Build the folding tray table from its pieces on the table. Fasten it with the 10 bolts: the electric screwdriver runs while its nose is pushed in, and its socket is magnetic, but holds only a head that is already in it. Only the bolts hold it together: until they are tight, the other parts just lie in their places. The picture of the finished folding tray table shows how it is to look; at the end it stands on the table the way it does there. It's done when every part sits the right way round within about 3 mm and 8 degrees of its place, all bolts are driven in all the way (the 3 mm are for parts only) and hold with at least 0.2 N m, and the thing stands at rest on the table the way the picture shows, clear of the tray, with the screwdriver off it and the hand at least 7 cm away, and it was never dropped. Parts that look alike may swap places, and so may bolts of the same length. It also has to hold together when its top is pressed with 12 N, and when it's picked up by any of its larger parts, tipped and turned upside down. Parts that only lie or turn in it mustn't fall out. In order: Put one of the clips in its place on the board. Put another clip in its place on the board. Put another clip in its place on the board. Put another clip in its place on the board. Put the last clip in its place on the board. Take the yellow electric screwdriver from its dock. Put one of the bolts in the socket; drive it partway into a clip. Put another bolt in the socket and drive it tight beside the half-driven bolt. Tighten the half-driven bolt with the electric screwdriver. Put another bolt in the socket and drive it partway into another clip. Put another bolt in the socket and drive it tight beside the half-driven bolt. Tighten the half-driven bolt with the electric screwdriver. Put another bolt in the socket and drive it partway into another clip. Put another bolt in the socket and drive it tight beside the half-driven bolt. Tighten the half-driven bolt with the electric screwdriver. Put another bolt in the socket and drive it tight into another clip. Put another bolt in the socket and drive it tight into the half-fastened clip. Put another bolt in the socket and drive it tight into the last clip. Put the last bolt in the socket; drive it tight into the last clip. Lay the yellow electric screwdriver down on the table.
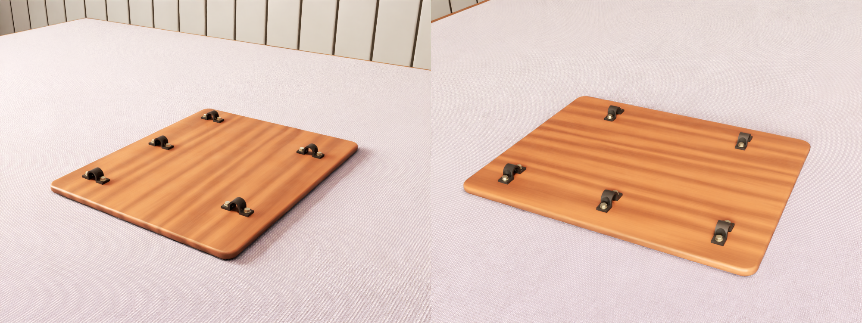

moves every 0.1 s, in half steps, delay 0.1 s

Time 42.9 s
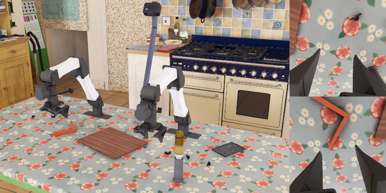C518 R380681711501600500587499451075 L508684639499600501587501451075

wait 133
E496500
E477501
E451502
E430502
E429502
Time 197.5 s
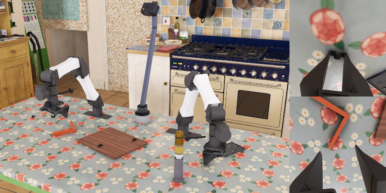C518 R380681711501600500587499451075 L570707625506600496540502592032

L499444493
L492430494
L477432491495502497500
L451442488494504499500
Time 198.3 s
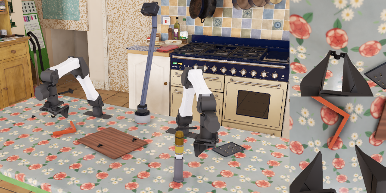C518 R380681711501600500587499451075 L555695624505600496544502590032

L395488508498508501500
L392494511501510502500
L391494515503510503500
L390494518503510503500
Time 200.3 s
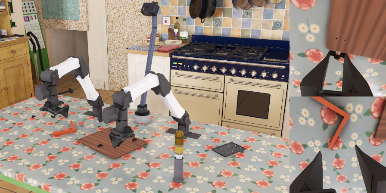C518 R380681711501600500587499451075 L460695647499600497568503573032

L493552514
L498546510
L498534507
hold
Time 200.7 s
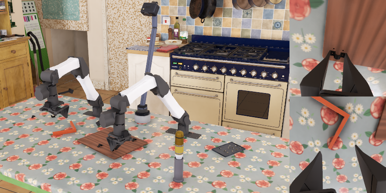C518 R380681711501600500587499451075 L457701649499600497569502572032

hold
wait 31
L500520503
L501522502
L500526500500498497500
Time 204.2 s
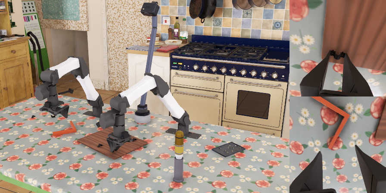C518 R380681711501600500587499451075 L457702649500600497569502572032

L500528500
L500526500
L501522502500498497500
hold
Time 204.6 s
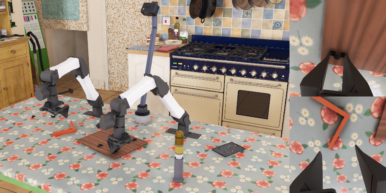C518 R380681711501600500587499451075 L458704649500600497569502572032

L501518502
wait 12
L502514499
L502512499500500497500
L502514499
L501516502502500496500
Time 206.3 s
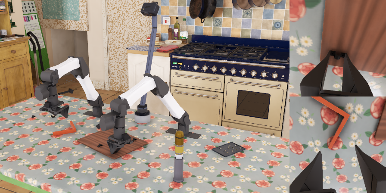C518 R380681711501600500587499451075 L458705649500600498568502573032

L501518502
L502518499
hold
hold
hold
L503520500502500496500
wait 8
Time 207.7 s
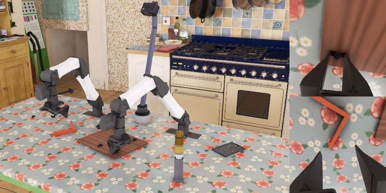C518 R380681711501600500587499451075 L458705649500600498568501573032

hold
L503518500
L499504498499500498500
L494486499497500503514
L495482497495500504511
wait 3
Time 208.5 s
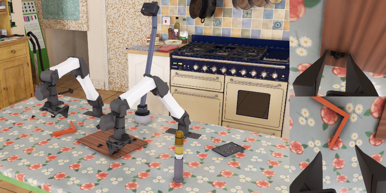C518 R380681711501600500587499451075 L458705650500600498569502573046

hold
hold
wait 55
R497496503 L497476497
R491492508503500500500 L497462497
